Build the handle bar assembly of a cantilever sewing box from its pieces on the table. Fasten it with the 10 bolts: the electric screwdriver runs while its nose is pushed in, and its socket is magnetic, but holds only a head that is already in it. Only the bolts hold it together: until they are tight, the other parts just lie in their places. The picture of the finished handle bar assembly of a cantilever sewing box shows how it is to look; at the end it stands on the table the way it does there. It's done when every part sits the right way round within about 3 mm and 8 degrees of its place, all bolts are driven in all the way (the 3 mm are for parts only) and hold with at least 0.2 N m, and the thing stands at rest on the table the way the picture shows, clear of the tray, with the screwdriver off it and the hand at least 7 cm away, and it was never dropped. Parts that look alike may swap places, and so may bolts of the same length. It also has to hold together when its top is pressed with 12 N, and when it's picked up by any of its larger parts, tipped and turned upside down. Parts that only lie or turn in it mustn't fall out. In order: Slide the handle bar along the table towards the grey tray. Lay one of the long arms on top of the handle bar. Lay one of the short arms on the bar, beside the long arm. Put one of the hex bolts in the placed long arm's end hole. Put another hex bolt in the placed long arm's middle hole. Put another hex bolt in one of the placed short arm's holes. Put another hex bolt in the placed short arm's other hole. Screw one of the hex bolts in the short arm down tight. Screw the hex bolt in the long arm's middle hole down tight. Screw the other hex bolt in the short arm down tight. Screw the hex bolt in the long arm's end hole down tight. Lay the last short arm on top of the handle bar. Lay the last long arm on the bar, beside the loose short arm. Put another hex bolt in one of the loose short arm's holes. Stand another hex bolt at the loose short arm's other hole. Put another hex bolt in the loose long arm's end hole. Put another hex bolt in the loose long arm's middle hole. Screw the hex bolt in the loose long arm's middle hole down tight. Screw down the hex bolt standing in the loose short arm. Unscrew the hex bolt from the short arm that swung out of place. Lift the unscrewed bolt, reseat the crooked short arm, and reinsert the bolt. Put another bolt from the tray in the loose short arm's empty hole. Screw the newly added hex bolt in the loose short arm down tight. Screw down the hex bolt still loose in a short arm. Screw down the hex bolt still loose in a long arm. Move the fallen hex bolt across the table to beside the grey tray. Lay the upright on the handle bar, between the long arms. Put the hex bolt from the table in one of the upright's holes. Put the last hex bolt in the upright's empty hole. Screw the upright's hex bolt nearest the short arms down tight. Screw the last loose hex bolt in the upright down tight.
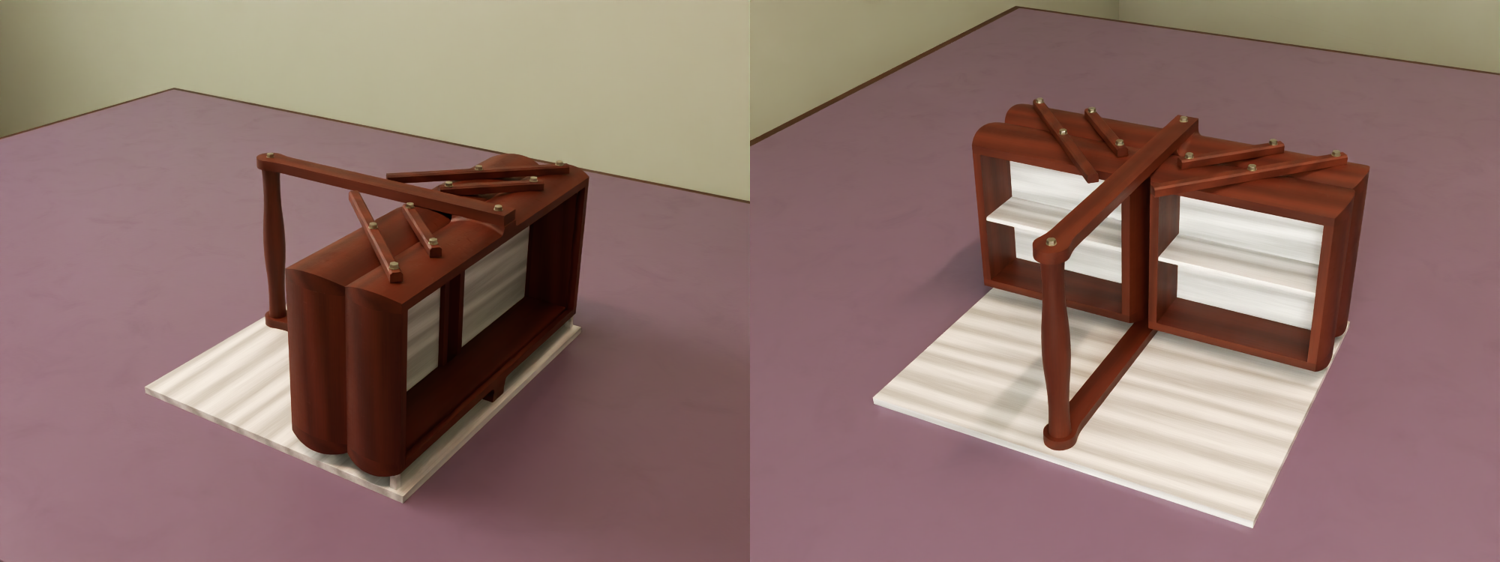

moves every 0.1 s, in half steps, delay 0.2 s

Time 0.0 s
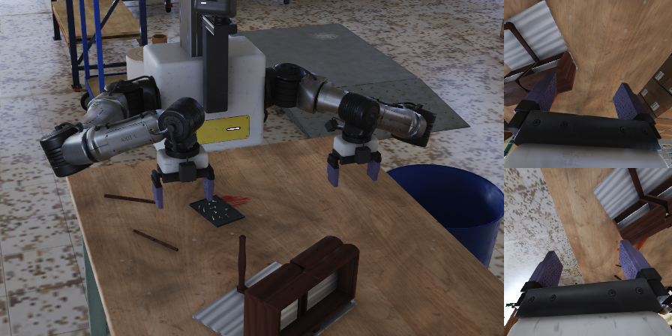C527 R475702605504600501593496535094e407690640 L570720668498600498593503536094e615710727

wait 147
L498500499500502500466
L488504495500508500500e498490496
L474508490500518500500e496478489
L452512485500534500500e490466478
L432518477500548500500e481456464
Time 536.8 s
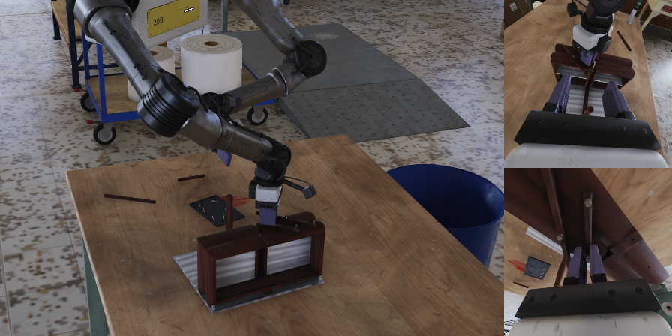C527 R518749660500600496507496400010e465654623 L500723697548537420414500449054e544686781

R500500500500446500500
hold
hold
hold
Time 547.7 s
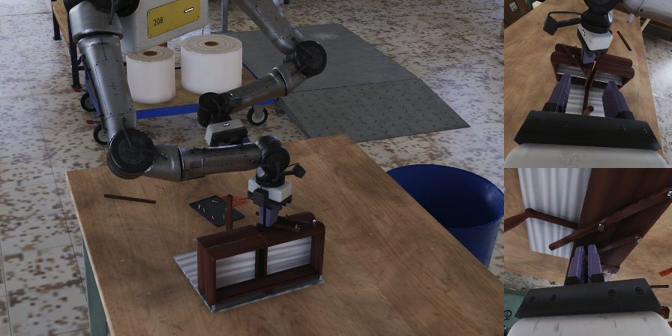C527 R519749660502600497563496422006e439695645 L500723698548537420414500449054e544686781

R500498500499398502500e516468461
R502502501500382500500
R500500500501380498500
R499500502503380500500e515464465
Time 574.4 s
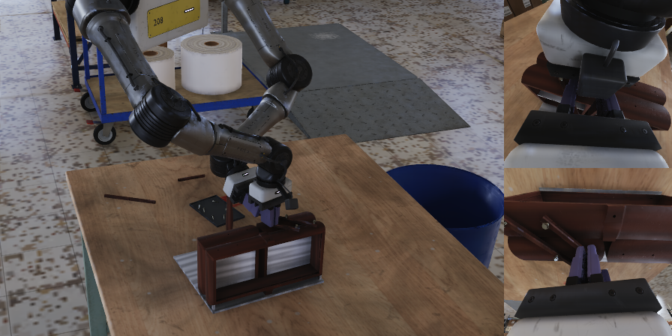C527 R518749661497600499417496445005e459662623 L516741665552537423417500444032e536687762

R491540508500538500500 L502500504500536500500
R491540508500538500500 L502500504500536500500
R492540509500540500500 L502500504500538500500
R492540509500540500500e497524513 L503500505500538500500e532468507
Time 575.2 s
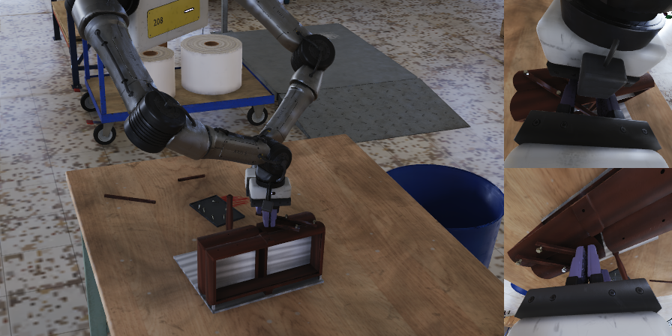C527 R517749662496600501400496498004e456665623 L519741666503537407400499496032e550676767

R495540509501530498500 L503498503500530500500e501506517
R496542510500528497500 L502498504498526499500e503496503
R496542510498528499500 L503500503498526499500
R498540509500532500500 L503498503500530500500
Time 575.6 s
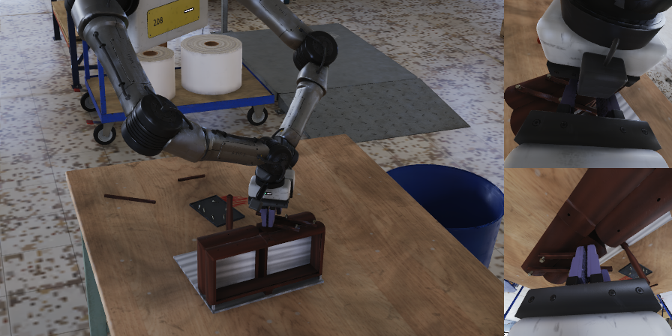C527 R517749662496600502402496521004e455667624 L520741666481537409402499520032e551676770

R498540509500536500500 L504498501500534500500
R499540507500538500500 L504498501500536500500e509432417
R499540507497532500500 L503498503500530500500
R499540507497518500500 L500498503500516500500
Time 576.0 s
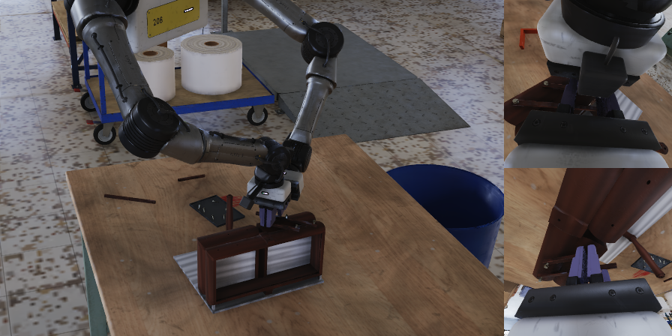C527 R518749662497600504410496544005e453669624 L521741666460537416410499543032e555662756

hold
hold
hold
L500498503500500500522
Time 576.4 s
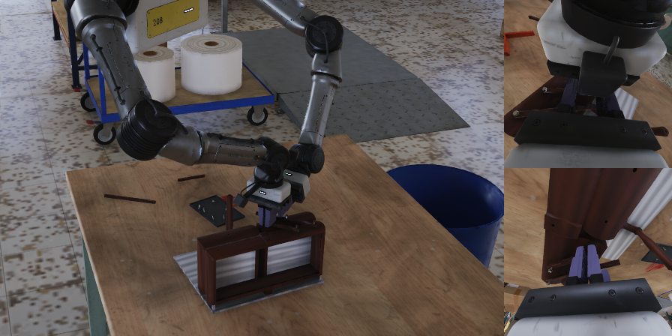C527 R518749663498600504414496550005e453669624 L521741666454537419413499549032e554659752

hold
hold
hold
hold
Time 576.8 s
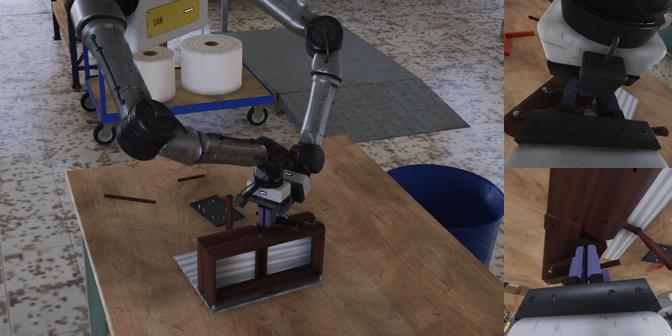C527 R518749663498600504414496550005e453669624 L521741666454537419413499549033e554659752

L502502507
hold
hold
hold
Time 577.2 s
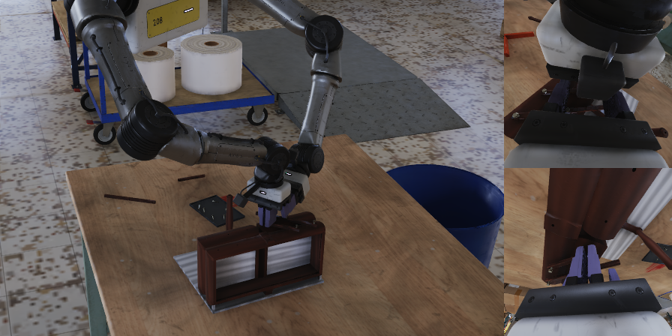C527 R518749663497600503414496551005e453669624 L521740665454537419413500549054e554659752

R500538506 L506498511
R500534506 L510494519e510500519
R502528507 L518488531e519498536
R502522507 L521480540
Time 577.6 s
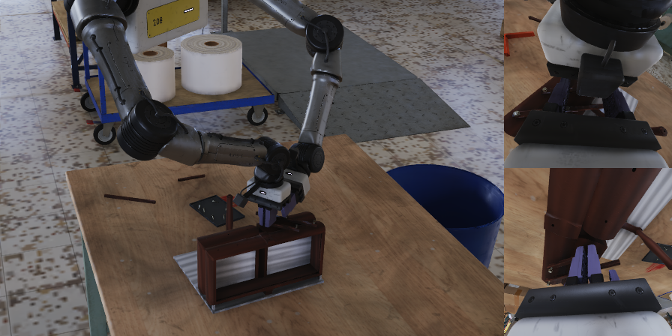C527 R518749663497600503414496551005e453669624 L522740667455537419413500549054e555659753

R502516507 L527476542
R502512507500502500514 L527476542
R503506508500502500507 L524480540
R505502507 L521482534
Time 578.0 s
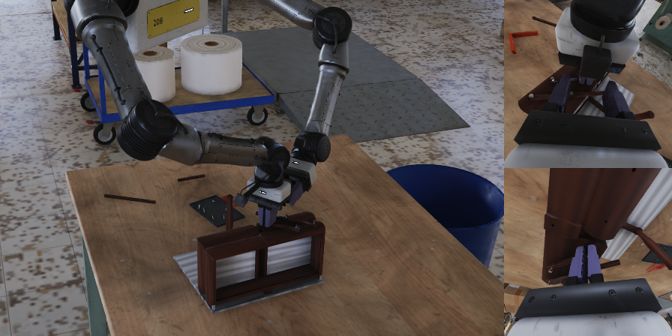C527 R518749663497600503414496551005e453670624 L527734676455537419413500549054e561655762

R503500505500500500500 L514488526
R498496499 L508494515
L505498507
R500498500
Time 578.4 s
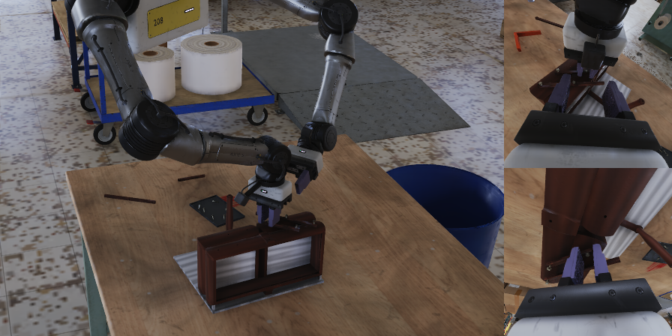C527 R518748663497600503414496551012e453669624 L530732681455537419413500549054e564651767

hold
hold
hold
hold
R500502500
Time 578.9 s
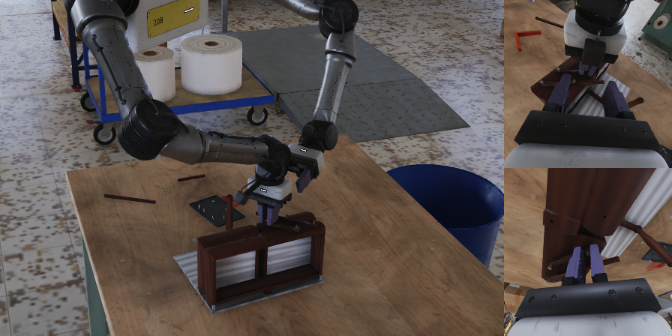C527 R518748663497600503414496551012e453669624 L530732681454537419413499549054e564651767

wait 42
R500496500 L497498503500498500500
R500486500 L494494513500492500500
R500480500 L491492519500488500500
hold
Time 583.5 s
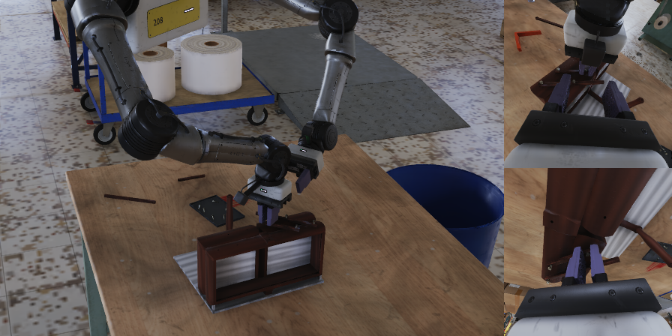C527 R518747663497600503414496551012e453669624 L530731681455537419412499548054e565652770

Le501492496
R501498498500494500506 L499498502499496502500e502490494
R506496502500482500500 L494492516500486500500
R508494507500470500500e517486499 L489486530500478500500
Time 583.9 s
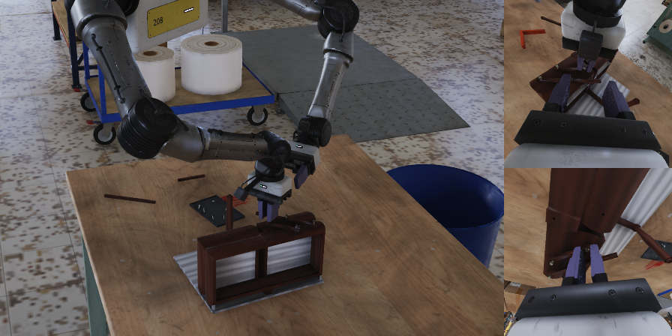C527 R518745663497600503413496550012e453668623 L529730684460537416410499543054e565652773

R508494507500466500500 L487484533500476500500
R509492502500466500500 L489482530500478500500e461578617
R506496502500470500500 L490486523499482502500
R506498505500474500500 L490490518497486500500e480528541
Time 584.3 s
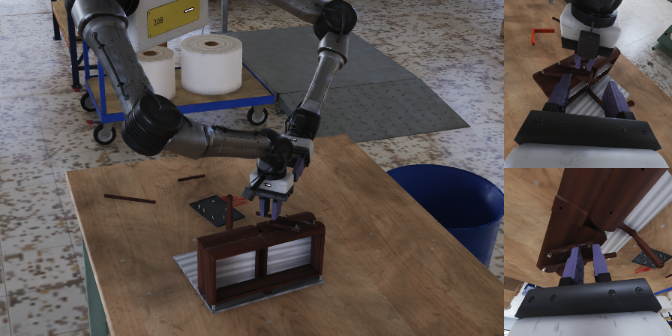C527 R519744664497600502404496528018e456665623 L526727690475537411404499527054e561666795

R506500502500476500500 L488492508498488499500e498504511
R507500501500478500500 L488494508501488498500
R506500502500478500500 L489494509500486500500
R506500502500478500500 L491494511500486500500
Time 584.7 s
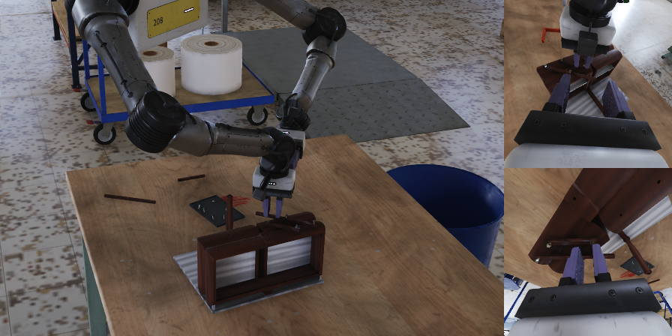C527 R520744664496600501401496509018e458664624 L524725693484537409401499517054e560667800

R503500503500478500500 L489496512500488500500
R506500502500476500500 L489494509500488500500
R510500504500462500500 L478494510500476500500
R516500509500432500500 L451494510500456500500
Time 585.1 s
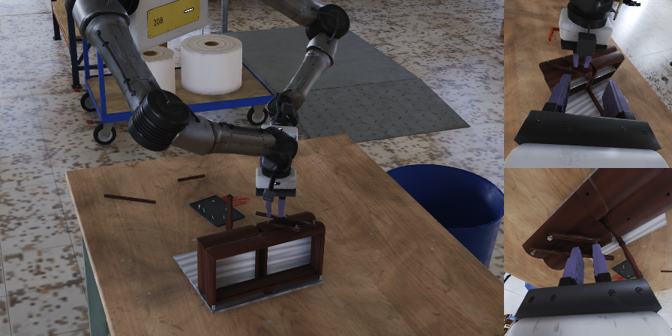C527 R521744665496600501400496492018e459663624 L521724695493537407400499507054e561666799

R519500512500412500500 L431498511500442500500
R520502510500410500500e533478513 L427500510500438500500
R519500509500420500500 L445498511500446500500
R516500506500436500500 L480496514500464500500
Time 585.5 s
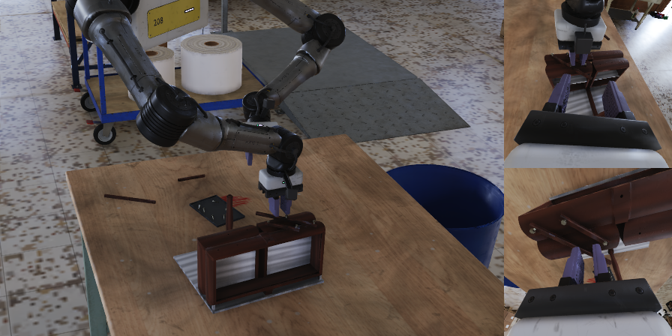C527 R525744666496600499416496445018e465660626 L511723698523537410403499475054e552679793

R513502509500452500500 L511496518500482500500
R512500505500468500500 L532498521
R506500502500484500500 L535498518
R502500501500494500500 L528498511
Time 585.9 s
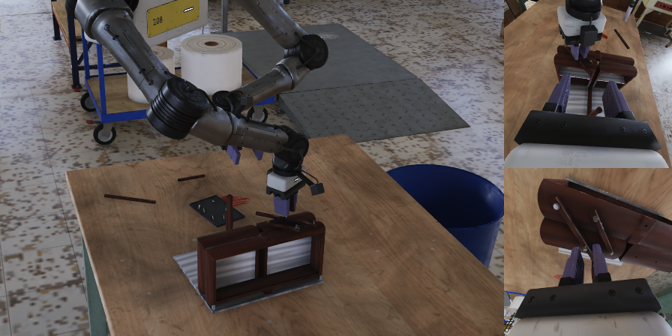C527 R528744666497600497448496415018e469658628 L507723701543538418412499453054e547684794

L516498506
L506500502
hold
hold
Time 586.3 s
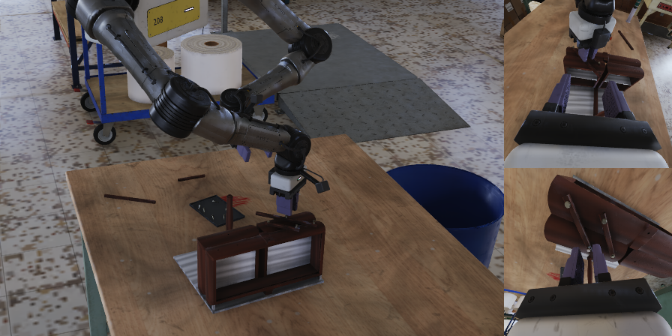C527 R529744667497600497452496412018e470658629 L513722703543538418411499454054e549681797

L500500500
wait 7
R500500500500494500503
R498502499500462500500
R498506499500430500500
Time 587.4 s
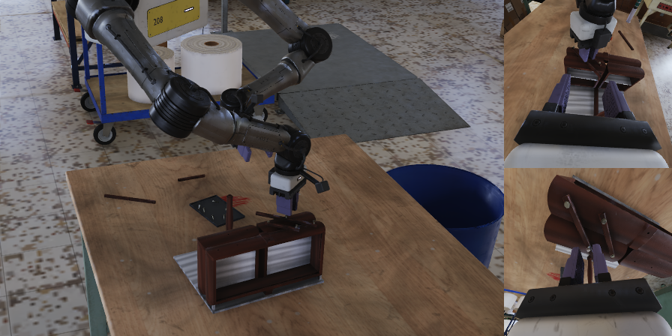C527 R529744667497600497453496412018e470658629 L513723703543538418411499454054e549681797

R500506500500414500500
R500506500500410500503e514484502
R500506500500412500495
R500504500500418500491
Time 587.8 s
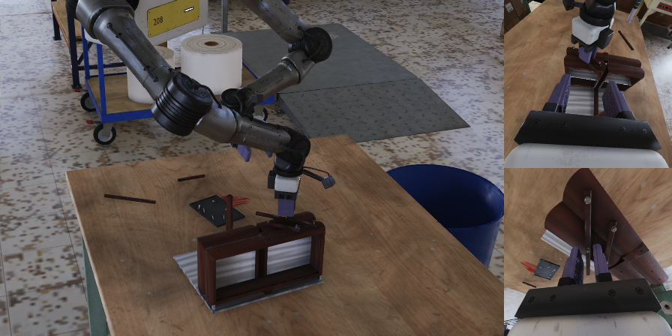C527 R529745666499600496503496400021e472655629 L513723703543538418411499454054e549681797

R500508500500448500500
R500512500
R497510500
R499506502500500500500
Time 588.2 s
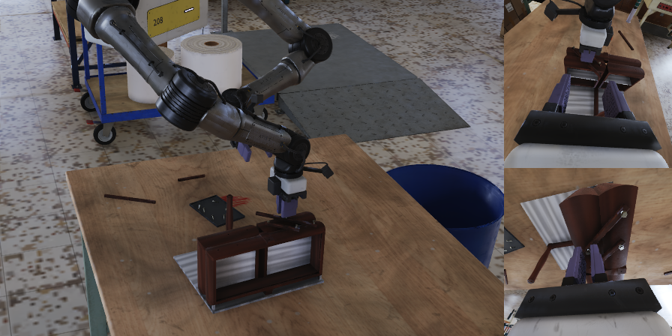C527 R530747665501600496548496413012e473655630 L513723703543538418411499454054e549682797

R500504500
hold
hold
R500500500500500500488
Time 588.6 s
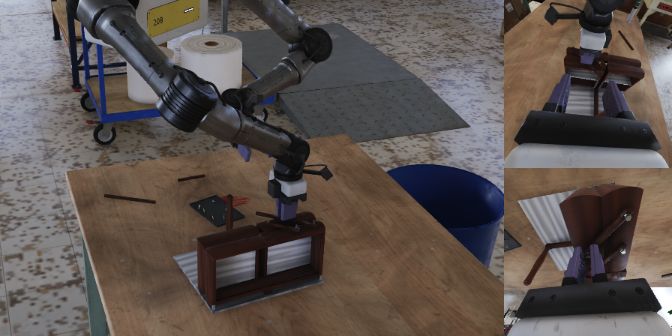C527 R530748666501600496549496413012e473655630 L513723703543538418411499454054e549682797

hold
hold
hold
hold
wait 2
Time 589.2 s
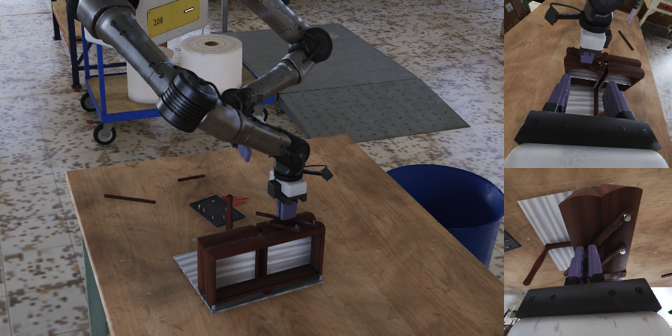C527 R530748665501600496549496413006e473655630 L513723703543538418411499454054e549682797

hold
hold
hold
hold
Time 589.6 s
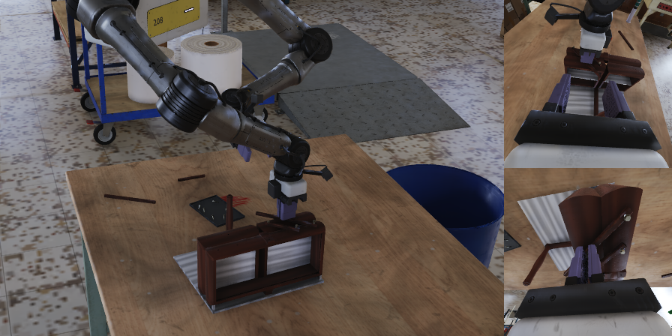C527 R530748665501600496549496413006e473655630 L513723703543538418411499454054e549682797

hold
hold
R499500502500526500500
R500500500500574500500
R500500500501608498500e489514498
